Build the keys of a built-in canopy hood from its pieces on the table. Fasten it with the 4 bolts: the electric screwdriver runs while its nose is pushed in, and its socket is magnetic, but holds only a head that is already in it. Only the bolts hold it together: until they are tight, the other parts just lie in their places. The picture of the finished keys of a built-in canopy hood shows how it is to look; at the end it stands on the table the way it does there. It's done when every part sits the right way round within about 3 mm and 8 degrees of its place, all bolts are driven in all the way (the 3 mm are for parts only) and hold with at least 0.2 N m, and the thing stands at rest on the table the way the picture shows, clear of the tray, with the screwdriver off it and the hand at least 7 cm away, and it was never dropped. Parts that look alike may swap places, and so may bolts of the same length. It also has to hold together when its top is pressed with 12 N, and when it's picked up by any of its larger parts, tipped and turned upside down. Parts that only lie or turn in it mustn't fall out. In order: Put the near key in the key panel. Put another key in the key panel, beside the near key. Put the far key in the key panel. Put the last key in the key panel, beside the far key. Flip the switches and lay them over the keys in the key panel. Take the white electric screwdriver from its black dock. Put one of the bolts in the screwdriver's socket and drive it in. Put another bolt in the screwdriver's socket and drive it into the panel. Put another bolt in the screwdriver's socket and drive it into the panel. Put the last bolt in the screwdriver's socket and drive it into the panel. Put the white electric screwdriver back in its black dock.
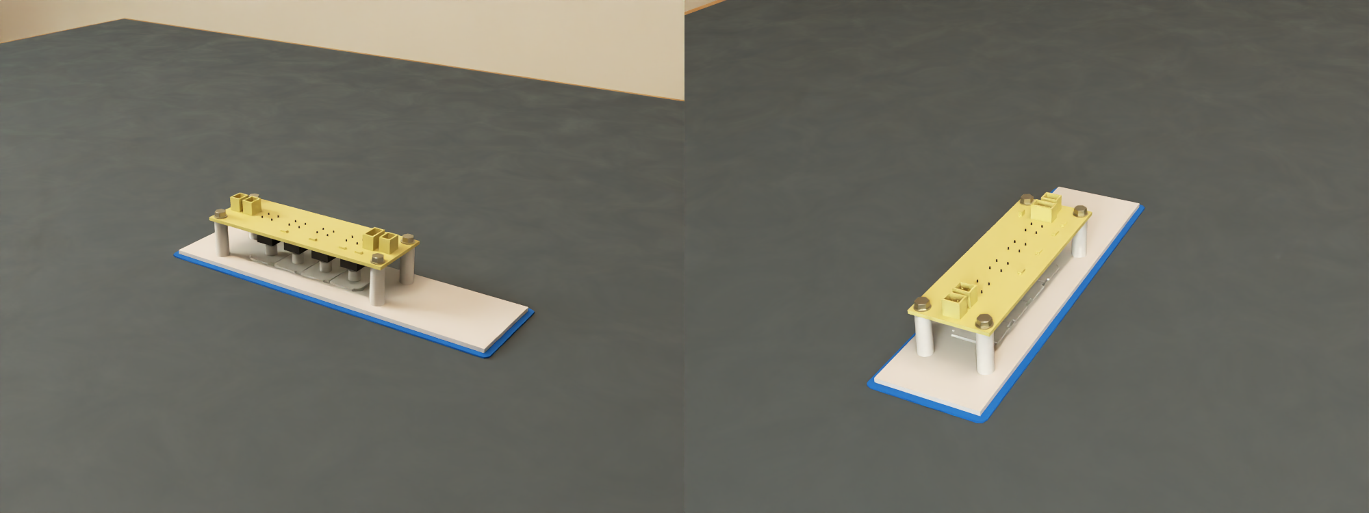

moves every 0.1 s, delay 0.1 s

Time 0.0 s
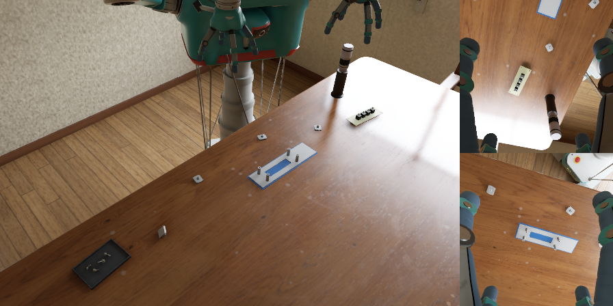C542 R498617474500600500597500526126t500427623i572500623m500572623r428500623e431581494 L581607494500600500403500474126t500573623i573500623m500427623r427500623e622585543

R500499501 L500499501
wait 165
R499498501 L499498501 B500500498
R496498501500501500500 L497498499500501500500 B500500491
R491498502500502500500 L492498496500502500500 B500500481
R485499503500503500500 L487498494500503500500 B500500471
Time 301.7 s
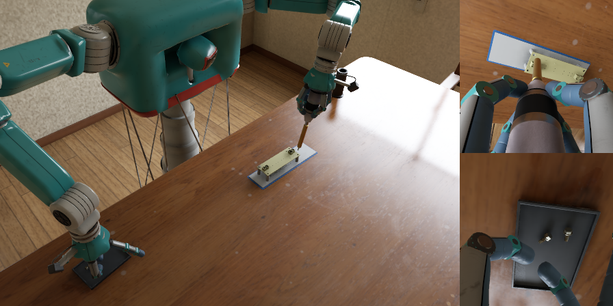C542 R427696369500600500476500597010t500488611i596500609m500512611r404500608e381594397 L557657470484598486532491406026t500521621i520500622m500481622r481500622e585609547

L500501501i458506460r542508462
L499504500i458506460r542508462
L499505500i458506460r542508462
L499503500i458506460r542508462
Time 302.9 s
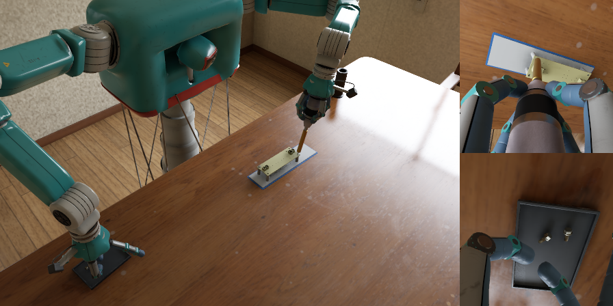C542 R427696369500600500476500597010t500488611i596500609m500512611r404500608e381594397 L557662470484598485532491406026t500521621i520500622m500481622r481500622e585612547

L500499502i458506460r542508462
L501499502i458506460r542508462
R499498501 L501499502i458506460r542508462
L501499502i458506460r542508462
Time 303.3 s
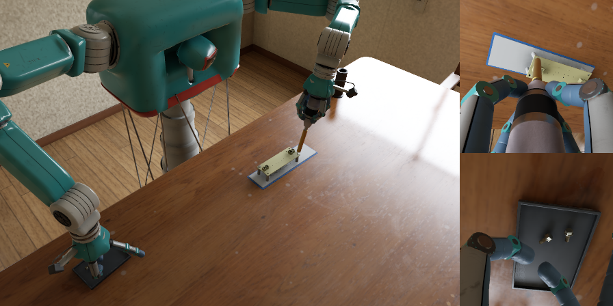C542 R427696369500600500476500597010t500488611i596500609m500512611r404500608e381594397 L557662470484598485532491406026t500521621i520500622m500481622r480500622e585612548

L500497500501500499500i458506460r542508462
L496495497504500496500i458506460r542508462
L492495493507500493500i458506460r542508462
L490496491508500491500i458506460r542508462
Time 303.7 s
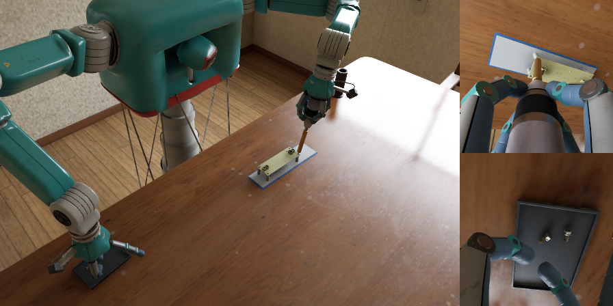C542 R427696369500600500476500597010t500488611i596500609m500512611r404500608e381594397 L557663470485598488532493405026t500521621i520500622m500481622r480500622e585612546

L490497491508500491500i458506460r542508462
L490497491507500492500i458506460r542508462e488489474
L491497493506500494500i458506460r542508462
L495497496503500496500i458506460r542508462
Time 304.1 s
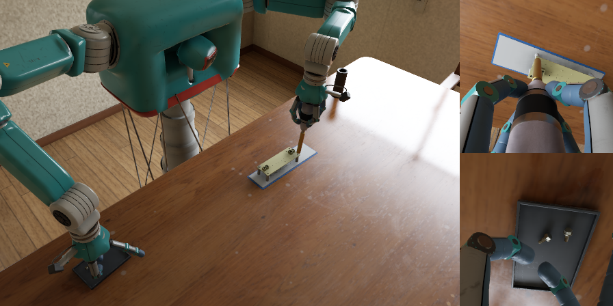C542 R427696369500600500476500597010t500488611i596500609m500512611r404500608e381594397 L553662466497600499531500405026t500521621i520500622m500481622r480500622e580608534

Li458506460r542508462
L499497500i458506460r542508462
Li458506460r542508462
Li458506460r542508462
Li458506460r542508462
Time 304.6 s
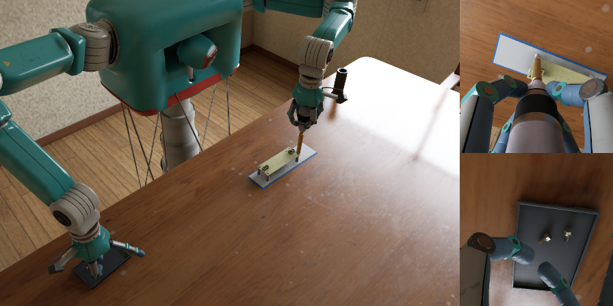C542 R427696369500600500476500597010t500488611i596500609m500512611r404500608e381594397 L552663464500600502531502405026t500521621i520500622m500481622r480500622e579607531

Li458506460r542508462
L499498501i458506460r542508462
L500499501i458506460r542508462
Li458506460r542508462
L501499502i458506460r542508462
L500498502i458506460r542508462
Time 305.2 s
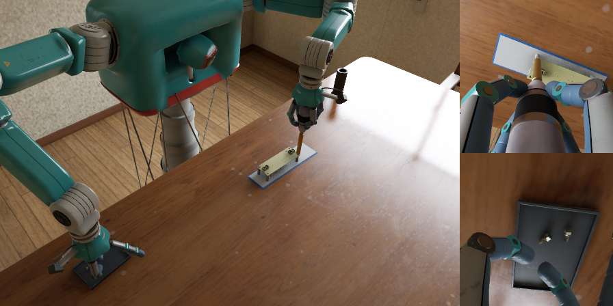C542 R427696369500600500476500597010t500488611i596500609m500512611r404500608e381594397 L552663465500600502531502405026t500521621i520500622m500481622r480500622e579607531

L498498502i458506460r542508462
L497498501i458506460r542508462
L497498499500500500500i458506460r542508462
L499499498i458506460r542508462
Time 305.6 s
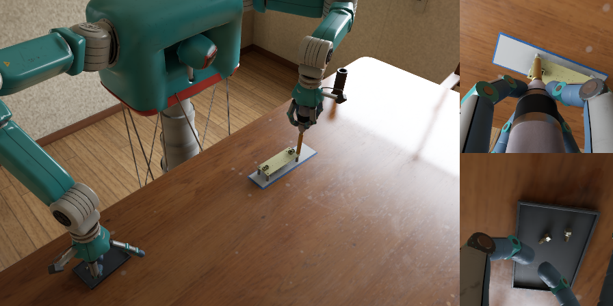C542 R427696369500600500476500597010t500488611i596500609m500512611r404500608e381594397 L552663465500600502531502405026t500521621i520500622m500481622r481500622e579607531

L500499498i458506460r541508462
L501499499i458506460r541508462
L502499500i458506460r541508462
L502499502i458506460r541508462
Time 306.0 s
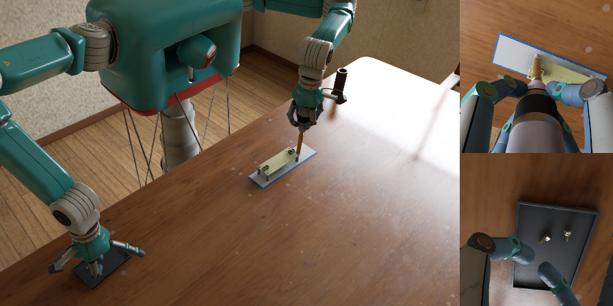C542 R427696369500600500476500597010t500488611i596500609m500512611r404500608e381594397 L552663464500600503531503405026t500521621i520500622m500481622r481500622e578607530

L501499503i458506460r542508462
L499500502i458506460r542508462
L499500500i458506460r542508462
L499501499i458506460r542508462
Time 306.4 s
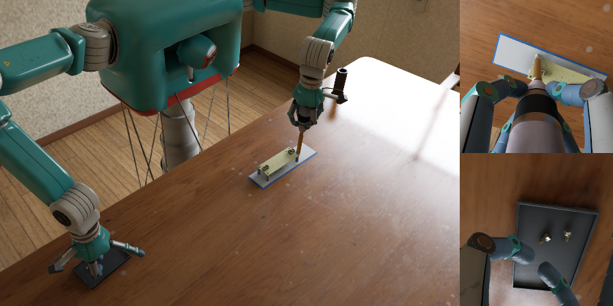C542 R427696369500600500476500597010t500488611i596500609m500512611r404500608e381594397 L552663465499600502531502405026t500521621i520500622m500481622r480500622e579607531

L499501500i458506460r542508462
L499502500i458506460r541508462
Li458506460r541508462
L499502500i458506460r541508462
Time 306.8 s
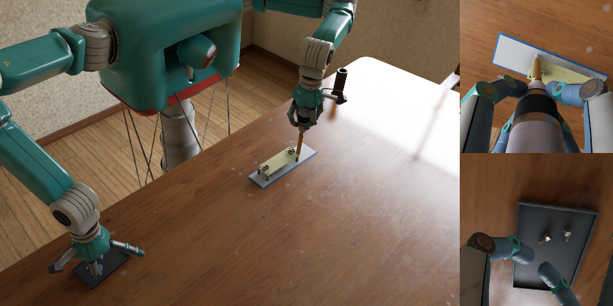C542 R427696369500600500476500597010t500488611i596500609m500512611r404500608e381594397 L552664465500600502531502405026t500521621i520500622m500481622r481500622e579608531

Li458506460r541508462
L500502500i458506460r541508462
Li458506460r541508462
L499502501i458506460r541508462
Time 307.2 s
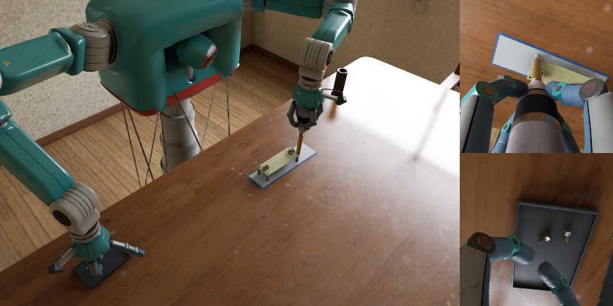C542 R427696369500600500476500597010t500488611i596500609m500512611r404500608e381594397 L552664465500600502531502405026t500521621i520500622m500481622r481500622e579608531

Li458506460r541508462
L500502500i458506460r541508462
L500503500i458506460r541508462
Li458506460r541508462
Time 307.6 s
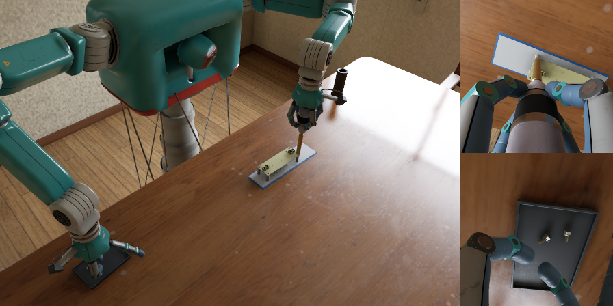C542 R427696369500600500476500597010t500488611i596500609m500512611r404500608e381594397 L552664465500600502531502405026t500521621i520500622m500481622r481500622e579608531

Li458506460r541508462
Li458506460r541508462
Li458506460r541508462
Li458506460r541508462
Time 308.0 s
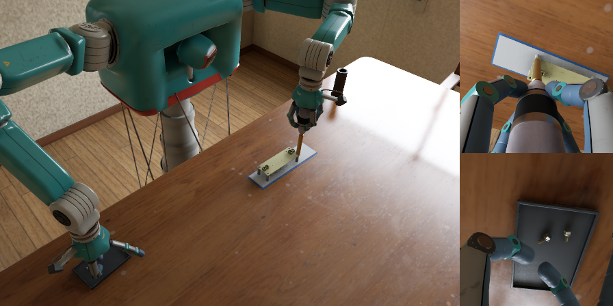C542 R427696369500600500476500597010t500488611i596500609m500512611r404500608e381594397 L552664465500600502531502405026t500521621i520500622m500481622r481500622e579608531

L499503500i458506460r541508462
Li458506460r541508462
Li458506460r541508462
Li458506461r541508463
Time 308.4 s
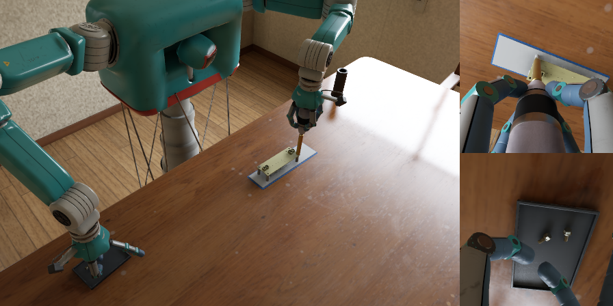C542 R427696369500600500476500597010t500488611i596500609m500512611r404500608e381594397 L552665465500600502531502405026t500521621i520500622m500481622r481500622e579608531

Li458506460r541508462
L500503500i458506460r541508462
Li458506460r541508462
Li458506461r541508463
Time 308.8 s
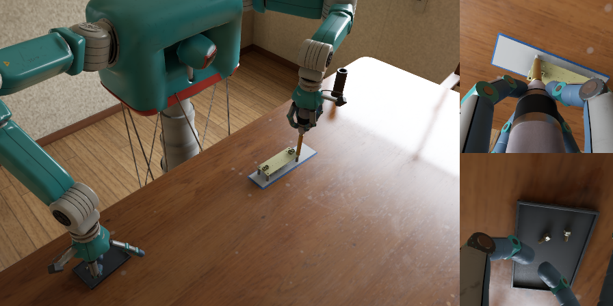C542 R427696369500600500476500597010t500488611i596500609m500512611r404500608e381594397 L552665465500600502531502405026t500521621i520500622m500481622r481500622e579608531

Li458506461r541508463
Li458506460r541508462
Li458506460r541508462
Li458506460r541508462
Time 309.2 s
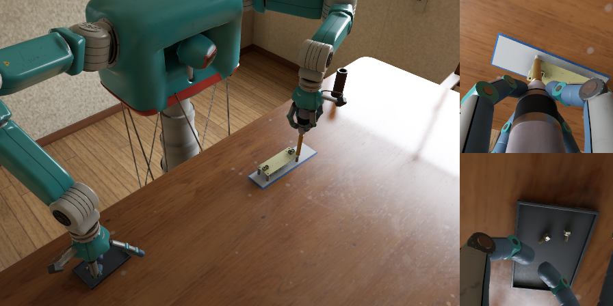C542 R427696369500600500476500597010t500488611i596500609m500512611r404500608e381594397 L552665465500600502531502405026t500521621i520500622m500481622r481500622e579608531

Li458506460r541508462
Li458506461r541508463
Li458506461r541508463
Li458506460r541508462
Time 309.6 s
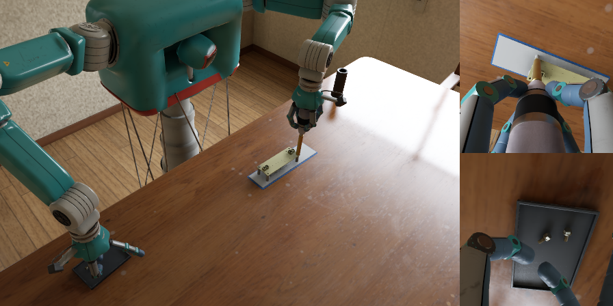C542 R427696369500600500476500597010t500488611i596500609m500512611r404500608e381594397 L552665465500600502531502405026t500521621i520500622m500481622r481500622e579608531

Li458506460r541508462
Li458506460r541508462
L501500501498500501500i458506461r541508463
L502497503497500502500i458506461r541508463
L506498507494500505500i458506460r541508462
L510500511490500509500i458506460r541508462
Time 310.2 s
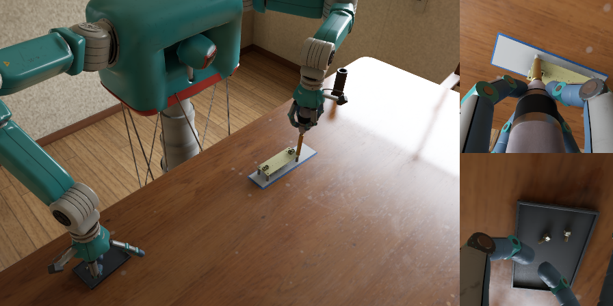C542 R427696369500600500476500597010t500488611i596500609m500512611r404500608e381594397 L553664465497600500531501405026t500521621i520500622m500481622r481500622e580608532

L513501513488500511500i458506460r541508462
L513502514488500512500i458506460r541508462
L513504514488500512500i458506460r541508462
L513506514487500512500i458506460r541508463
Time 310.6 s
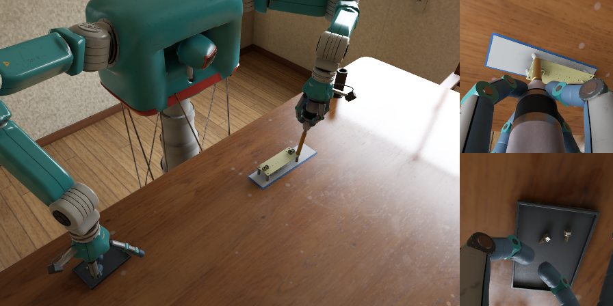C542 R427696369500600500476500597010t500488611i596500609m500512611r404500608e381594397 L557665470482597484532490406026t500521621i520500622m500481622r481500622e585612547

L513506513487500513500i458506460r541508463
L512507512488500513500i458506460r541508463
L510506510489500511500i458506460r541508463
L507503509491500508500i458506460r541508463
